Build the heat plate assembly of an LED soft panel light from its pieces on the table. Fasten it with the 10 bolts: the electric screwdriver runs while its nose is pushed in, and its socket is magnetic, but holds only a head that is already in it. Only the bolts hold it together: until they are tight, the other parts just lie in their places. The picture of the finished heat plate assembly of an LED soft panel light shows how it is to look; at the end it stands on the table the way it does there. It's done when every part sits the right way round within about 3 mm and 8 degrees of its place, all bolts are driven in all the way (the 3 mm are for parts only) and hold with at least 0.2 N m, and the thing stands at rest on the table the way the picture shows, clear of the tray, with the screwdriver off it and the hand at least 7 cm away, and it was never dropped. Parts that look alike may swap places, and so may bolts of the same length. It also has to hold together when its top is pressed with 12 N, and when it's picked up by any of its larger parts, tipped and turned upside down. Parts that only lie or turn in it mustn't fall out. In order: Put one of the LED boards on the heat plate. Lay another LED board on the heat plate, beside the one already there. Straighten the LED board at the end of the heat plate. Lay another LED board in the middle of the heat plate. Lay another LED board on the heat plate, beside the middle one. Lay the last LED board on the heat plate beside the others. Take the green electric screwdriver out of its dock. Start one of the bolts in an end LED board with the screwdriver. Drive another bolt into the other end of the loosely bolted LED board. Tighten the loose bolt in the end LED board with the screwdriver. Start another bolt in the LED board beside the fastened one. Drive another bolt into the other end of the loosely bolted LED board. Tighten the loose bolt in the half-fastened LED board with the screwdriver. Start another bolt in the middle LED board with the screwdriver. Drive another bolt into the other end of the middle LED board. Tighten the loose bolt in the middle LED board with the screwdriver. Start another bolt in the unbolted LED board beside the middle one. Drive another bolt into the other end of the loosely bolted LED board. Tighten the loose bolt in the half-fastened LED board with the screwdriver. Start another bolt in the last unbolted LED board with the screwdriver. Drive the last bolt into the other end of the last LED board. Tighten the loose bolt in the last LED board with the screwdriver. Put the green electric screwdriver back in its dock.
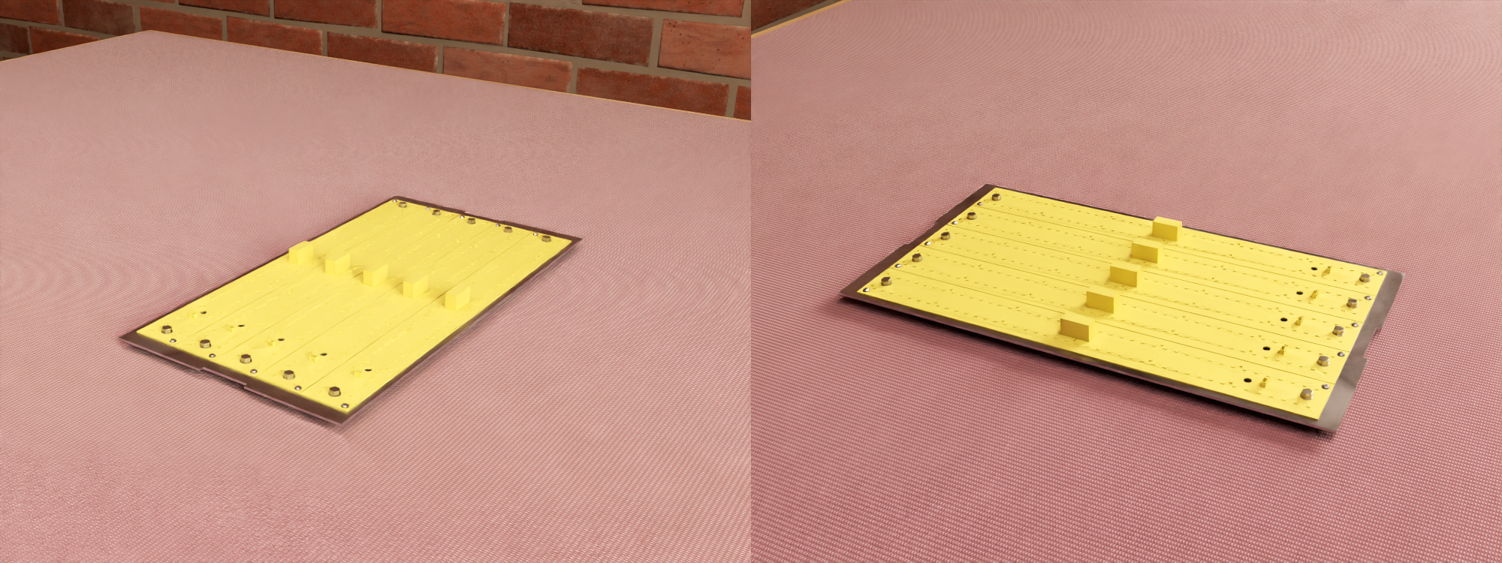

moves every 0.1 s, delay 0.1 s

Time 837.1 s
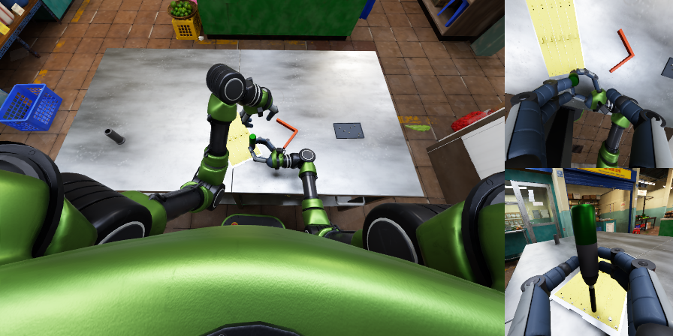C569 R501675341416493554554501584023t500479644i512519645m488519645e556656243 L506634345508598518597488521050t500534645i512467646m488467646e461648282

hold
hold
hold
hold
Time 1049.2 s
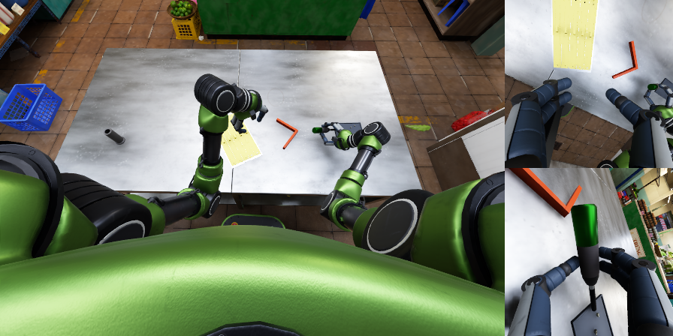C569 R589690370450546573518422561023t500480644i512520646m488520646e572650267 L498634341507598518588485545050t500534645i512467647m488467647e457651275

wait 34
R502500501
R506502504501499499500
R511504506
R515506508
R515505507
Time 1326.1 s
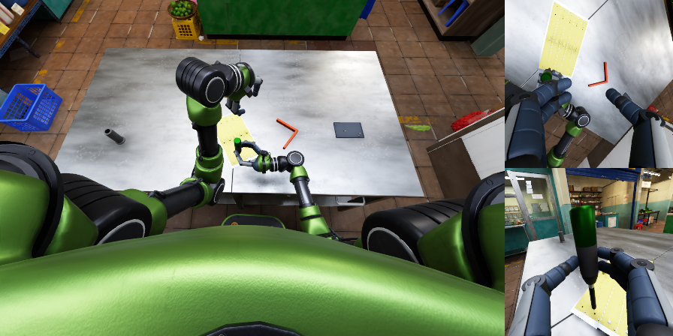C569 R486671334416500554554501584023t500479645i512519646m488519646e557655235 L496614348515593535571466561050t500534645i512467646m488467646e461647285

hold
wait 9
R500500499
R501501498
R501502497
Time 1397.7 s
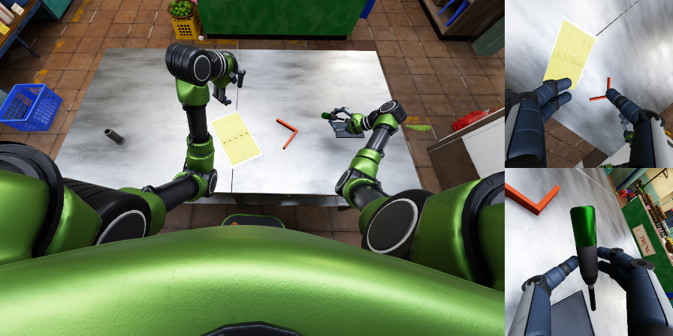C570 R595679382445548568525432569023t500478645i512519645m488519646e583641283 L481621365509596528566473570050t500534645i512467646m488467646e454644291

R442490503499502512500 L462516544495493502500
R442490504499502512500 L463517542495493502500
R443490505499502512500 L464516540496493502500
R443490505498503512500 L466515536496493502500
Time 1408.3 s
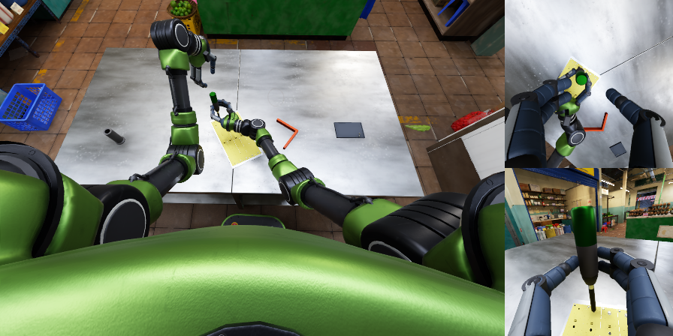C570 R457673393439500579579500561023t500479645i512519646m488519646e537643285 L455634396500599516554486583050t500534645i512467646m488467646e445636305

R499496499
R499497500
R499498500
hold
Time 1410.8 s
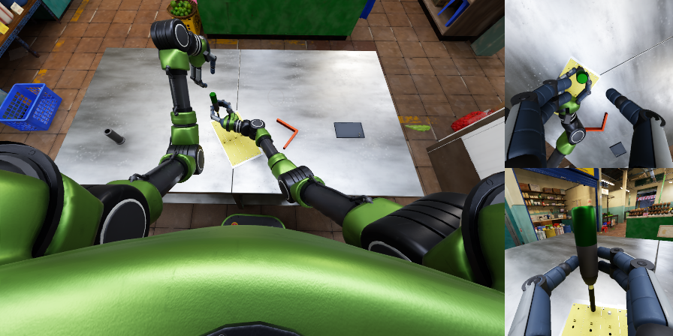C570 R457674394439500579579500561023t500479645i512519646m488519646e537642286 L455634396500599516554486583050t500534645i512467646m488467646e445636305

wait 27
L501505499498500500500
L501517499494500500500
L502531499491500500500
L502542499488500501500
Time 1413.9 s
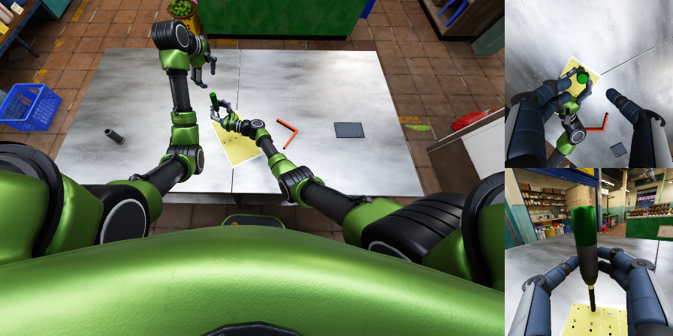C570 R457674393439500579579500561023t500479645i512519646m488519646e537642286 L455636396500599514554488583050t500534645i512467646m488467646e445636305

L503545499489500501500
L503543499
Ri500482493 L502536499497500500500
L501528499
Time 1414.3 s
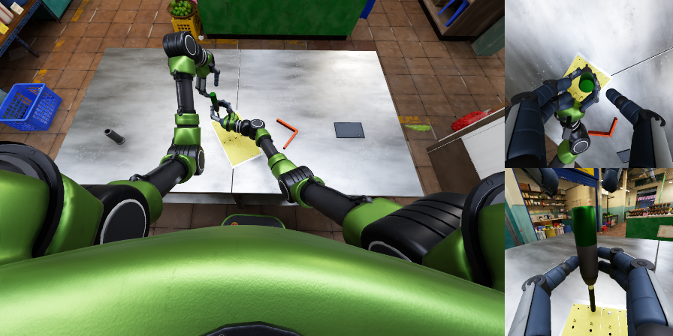C570 R457674393439500579579500561023t500479645i512519646m488519646e537642286 L455651396500600501554499584050t500534645i512467646m488467646e446636304

L500519499
hold
L500503499
hold
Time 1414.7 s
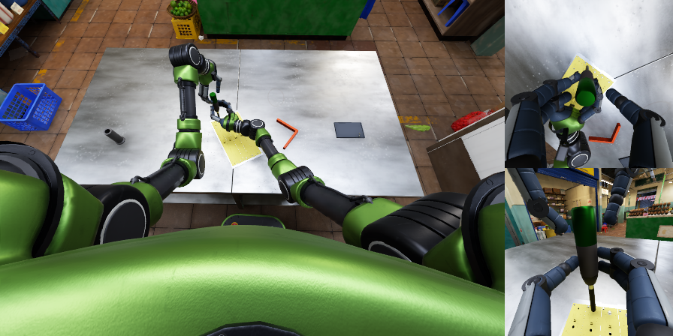C570 R457674393439500579579500561023t500479645i512519646m488519646e537642286 L455659396500600500554500584050t500534645i512467646m488467646e446638302

Lt500497500i500502500m500502500
Lt500486497i500510498m500510498
Lt500475492i500519495m500520495
Lt500472490i500522494m500523494
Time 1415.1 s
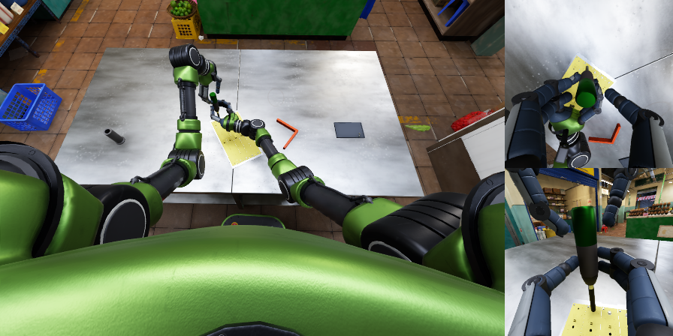C570 R457674393439500579579500561023t500479645i512519646m488519646e537642286 L455659396500600500554500584043t500529645i512470646m488470646e446638302

Lt500481493i500517496m500517496
Lt500479490i500517495m500521493
Lm500522492
Lt500477489i500519493m500524491
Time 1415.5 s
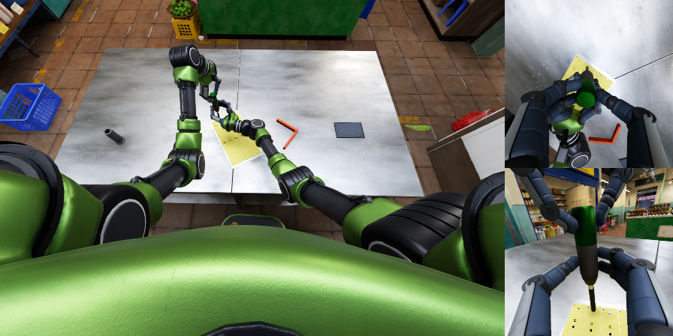C570 R457674393439499579579500561023t500479645i512519646m488519646e537642286 L455659396500600500554500584020t500517641i512481644m488479645e446638302

hold
hold
Lt500476489
hold
hold
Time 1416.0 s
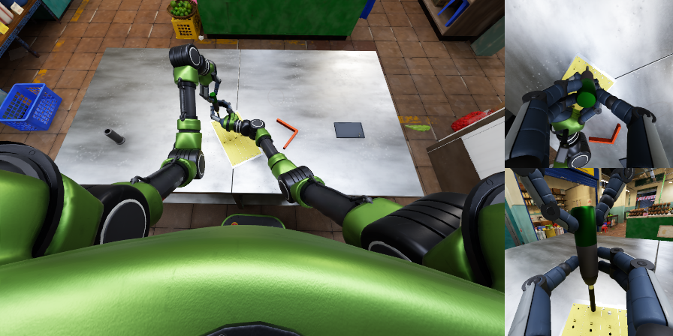C570 R457674393439500579579500561023t500479645i512519646m488519646e537642286 L455659396500600500554500584019t500517642i512482644m488479645e446638302

hold
R501499498
R501501498 L501501498
R500502498 L501502498
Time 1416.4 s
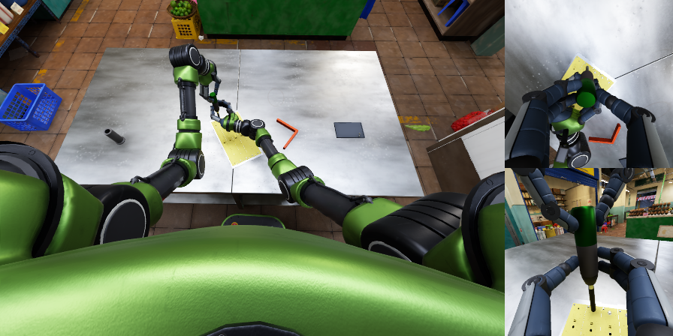C570 R457674393439499579579500561023t500479645i512519646m488519646e537642286 L455659396500600500554500584019t500516642i512482644m488479645e446638302

R500504498 L500504498
R500504499 L500504499
R501504499
hold
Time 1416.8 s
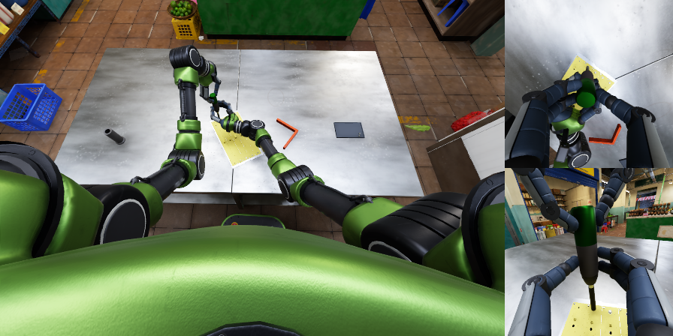C569 R456675394439499579579500561023t500479645i512519646m488519646e536641287 L455660396500600500554500584019t500516642i512482644m488479645e446639302

hold
R501502499
L500501499
R500502499
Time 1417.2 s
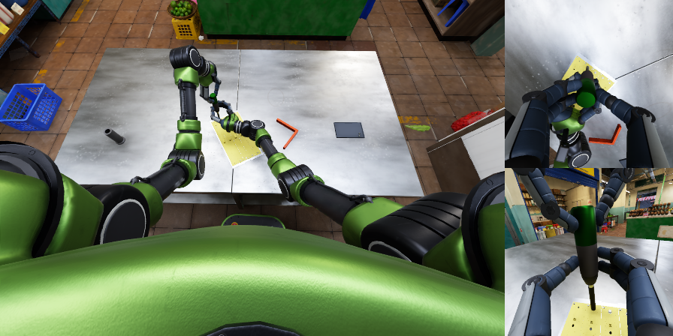C569 R457675394439499579579500561023t500479645i512519646m488519646e536641287 L455660396500600500554500584019t500516642i512482644m488479645e446639302

hold
hold
R501502499 L501501499
Lt500477489
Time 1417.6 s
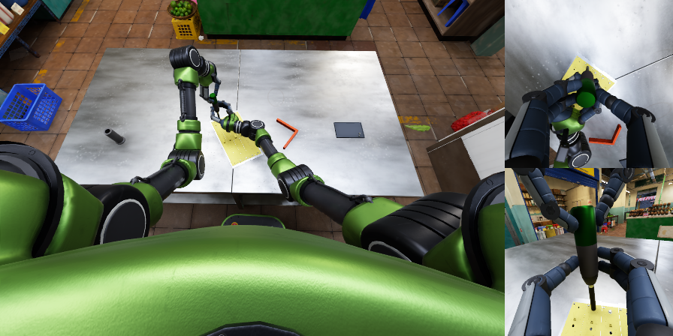C569 R456675394439499579579500561023t500479645i512519646m488519646e536641288 L455660396500600500554500584019t500516642i512482644m488479645e446639302

L501501498
R501503498
L500501498
hold
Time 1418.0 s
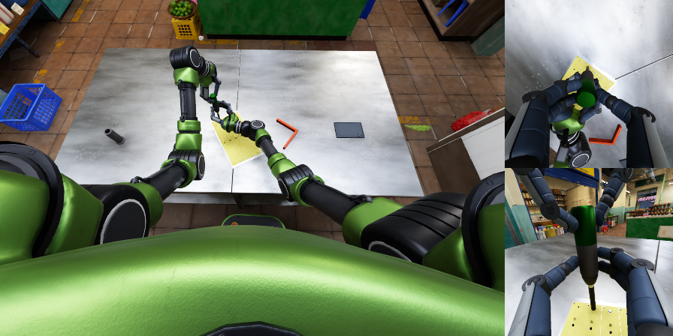C569 R456675394439499579579500561023t500479645i512519646m488519646e536641288 L455660396500600500554500584019t500516642i512482644m488479645e446639302

L500502499
R501503500
R500503500
R500502499
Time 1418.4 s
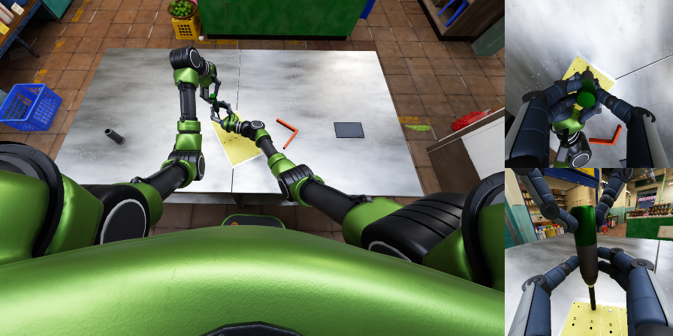C569 R456676394439499579579500561023t500479645i512519646m488519646e536641288 L455661396500600500554500584019t500517642i512482644m488479645e446639302

R500502499
hold
hold
hold
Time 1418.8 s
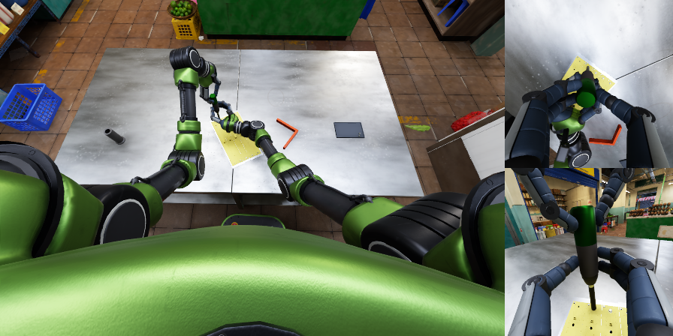C569 R456676394439499579579500561023t500479645i512519646m488519646e536641288 L455661396500600500554500584019t500516642i512482644m488479645e446639302

L500501499
hold
hold
hold
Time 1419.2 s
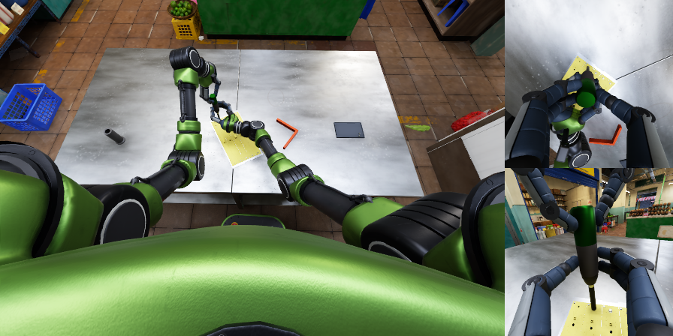C569 R456676394439499579579500561023t500479645i512519646m488519646e536641288 L455661396500600500554500584019t500516642i512482644m488479645e446639301

hold
hold
R501500499 L501499499
R501498499 L501498499i500519493
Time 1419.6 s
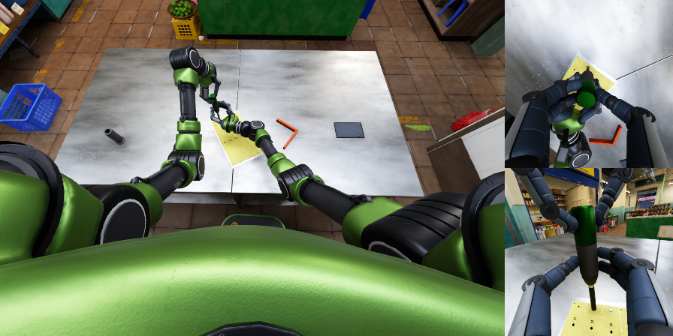C569 R456676394439499579579500561023t500479645i512519646m488519646e536641288 L455661396500600500554500584019t500516642i512482644m488479645e446639301

R501497500t500520493m500483493 L501497500
R501497500 L501497500t500485494i500513496m500516495
Lt500496499i500503499m500504499
Lt500501500i500499500m500499500
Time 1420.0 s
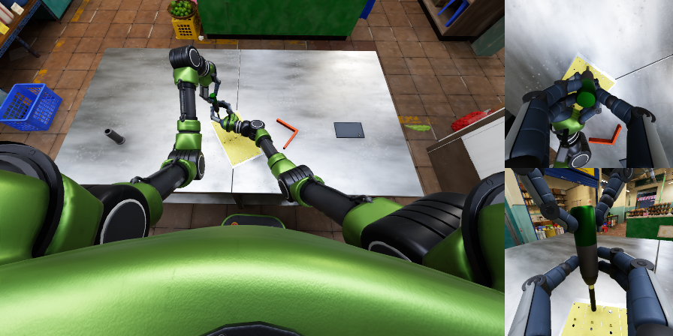C570 R456675393439499579579500561023t500479645i512519646m488519646e536641287 L455660396500600500554500584019t500517642i512482644m488479645e446639302

R500499499 Lt500502500i500498500m500498500
Lt500503500i500497500m500497500
Rm500484494 Lt500505500i500495500m500496500
Lt500508501i500492501m500495500
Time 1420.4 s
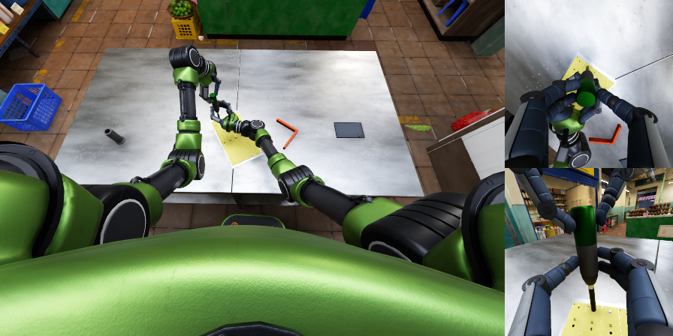C570 R456675393439499579579500561023t500479645i512519646m488519646e536642287 L455660396500600500554500584026t500520643i512479645m488476645e446639302

Lt500507502i500493502m500496501
Lt500505502
Lt500503502
Lt500502501
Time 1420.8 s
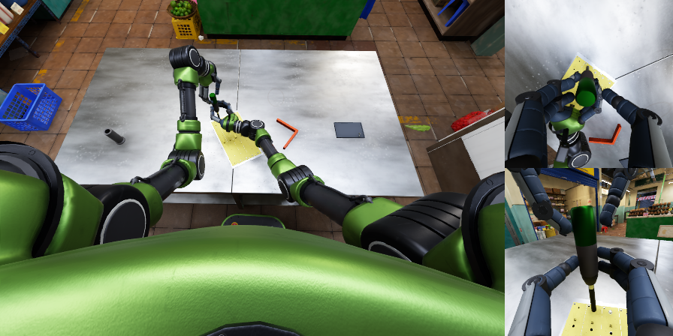C570 R456675393439499579579500561023t500479645i512519646m488519646e536642287 L455660396500600500554500584039t500528644i512472646m488472646e446639301

hold
Lt500501500
hold
hold
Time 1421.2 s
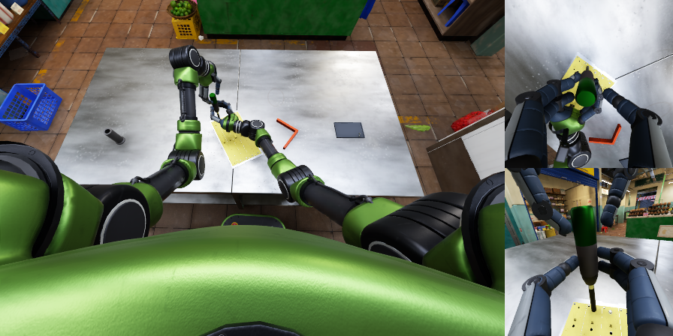C570 R456675393439499579579500561023t500479645i512519646m488519646e536642287 L455660396500600500554500584041t500530645i512472647m488471646e446639301

hold
hold
hold
hold
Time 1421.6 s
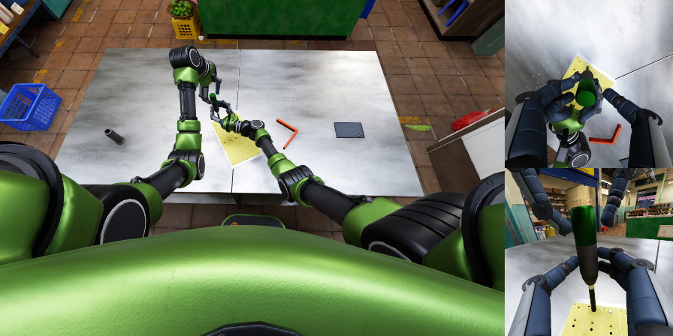C570 R456675393439499579579500561023t500479645i512519646m488519646e536642287 L455660396500600500554500584042t500530645i512472647m488471646e446639301

hold
hold
hold
hold
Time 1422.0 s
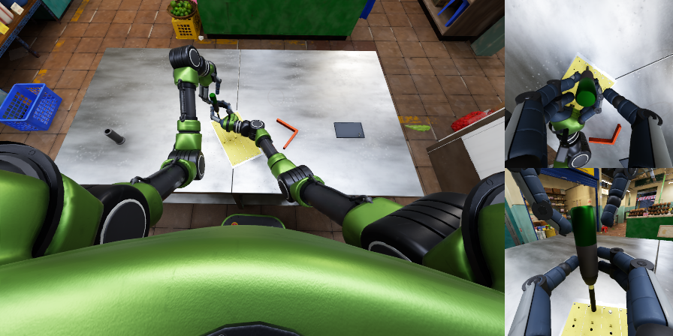C570 R456675393439499579579500561023t500479645i512519646m488519646e536642287 L455660396500600500554500584042t500530645i512472647m488471646e446639301

hold
hold
hold
hold
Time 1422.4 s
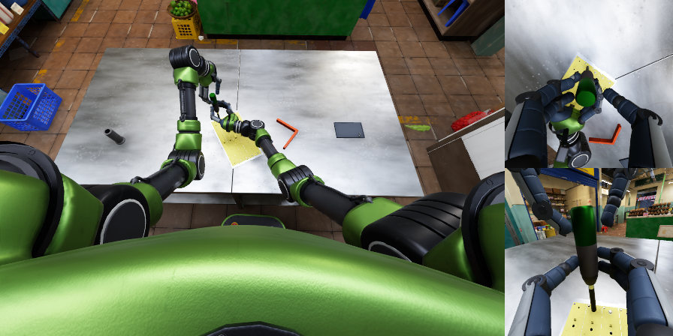C570 R456675393439499579579500561023t500479645i512519646m488519646e536642287 L455660396500600500554500584042t500530645i512472647m488471646e446639301

hold
hold
hold
hold
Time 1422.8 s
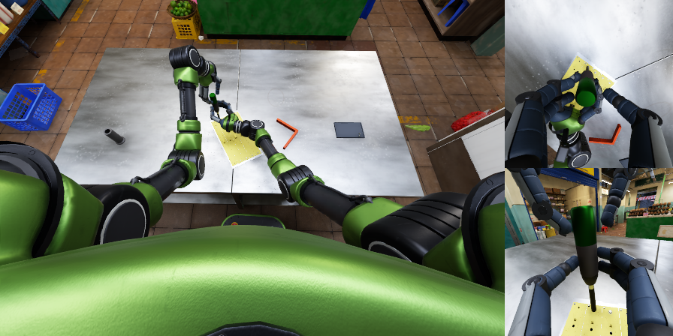C570 R456675393439499579579500561023t500479645i512519646m488519646e536642287 L455660396500600500554500584042t500530645i512472647m488471646e446639301

hold
hold
L501498499t500503500i500497500m500497500
L501490499t500504500i500495500m500496500
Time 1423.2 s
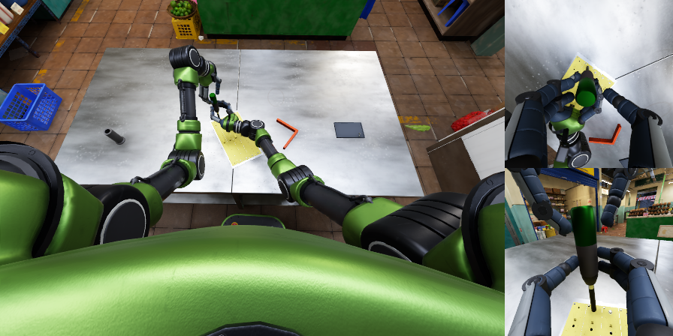C570 R456675393439499579579500561023t500479645i512519646m488519646e536642287 L455660396500600500554500584042t500530645i512471647m488471646e446639301

L500479499i500496500
R496500495504500495500 L500465499502500500500
R489501490509500489500 L500455499505500500500
R484502485512500484500 L501451498508500500500
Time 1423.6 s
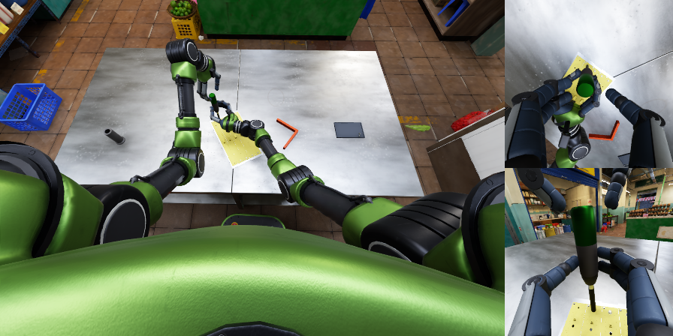C570 R456675393439499579579496561023t500479645i512519646m488519646e536642286 L455653396500600502554499584049t500534645i512467647m488468646e446637303

R482502484514500482500 L502453497509500500500
R482504484514500481500 L502461498509500500500
R483505485514500481500 L502469500508500500500
R487504488510500486500 L501480500506500500500
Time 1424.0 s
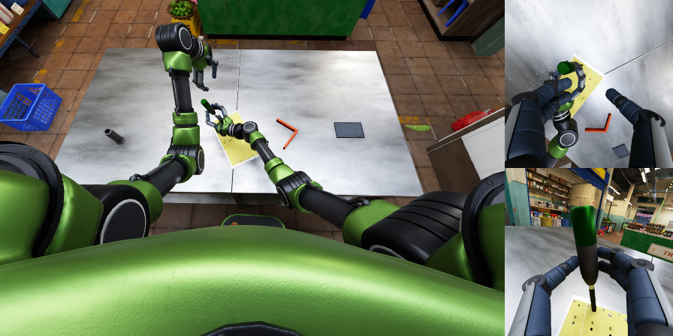C570 R449676388439499579576470558023t500479645i512519646m488519646e535644282 L455638396500599512554490583050t500534645i512467647m488468646e446636305

R493501492
R496496495t500521492i500483493
R498492496501500500500
R498492496 L501499499
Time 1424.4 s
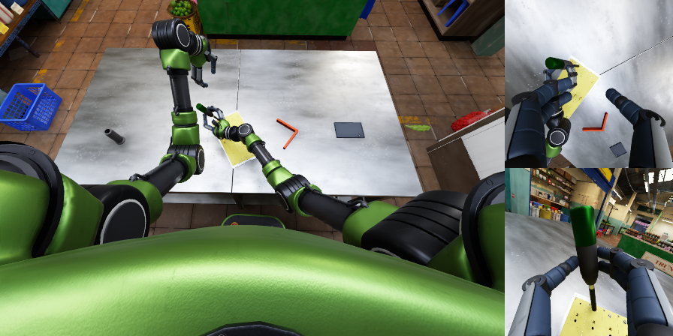C570 R447677386439500579572459556023t500478645i512519646m488519646e535645279 L455634396500599516554487583050t500534645i512467647m488468646e446636306

hold
hold
hold
hold
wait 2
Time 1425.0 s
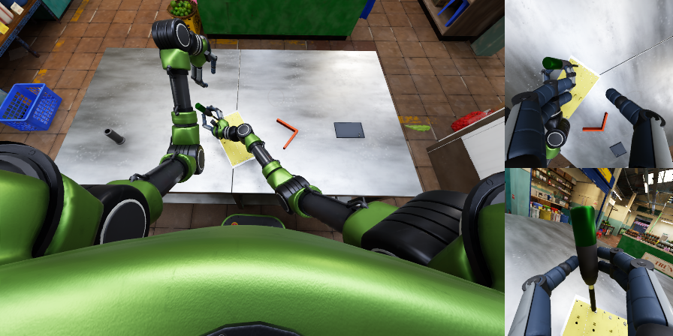C570 R446675385439499579572459556023t500479645i512519646m488519646e535645278 L455634396500599516554487583050t500534645i512467647m488468646e446636305

hold
R501498499
hold
hold
hold
hold
hold
hold
hold
hold
hold
hold
hold
hold
hold
hold
hold
hold
hold
hold
hold
hold
hold
hold
hold
hold
hold
hold
hold
hold
hold
hold
hold
hold
hold
Ri500483494
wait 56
R502492498 L505497493501501500500
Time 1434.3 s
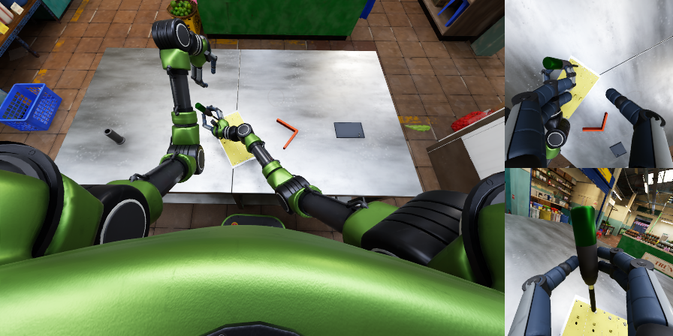C570 R446675385439499579572459556023t500479645i512519646m488519646e535645278 L455634396500599516554487583050t500534645i512467647m488468646e446636305

R504482495499500501500 L510495485502504500500
R511475486498499503500 L519492471503508500500
R521474473496498505500 L528488458504511501500
R531477461495496507500 L534487448504514501500
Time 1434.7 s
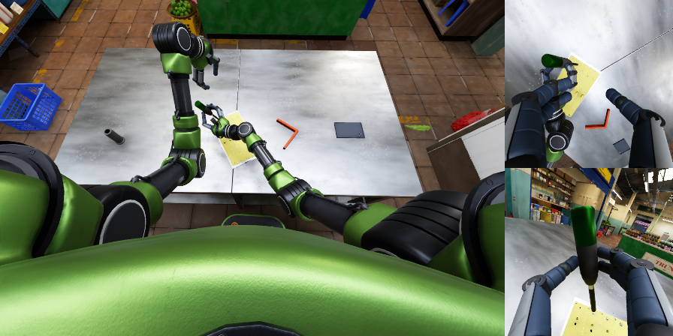C570 R448670382438500579573461557023t500479645i512519646m488519646e537647275 L459633390501598518559485580050t500534645i512467647m488468646e447637303

R537479454494496508500 L536487443504515501500
R540482452494495509500 L536487442504516501500
R541485453493495509500 L536486443504516501500
R541489452493495509500 L535485444504516501500
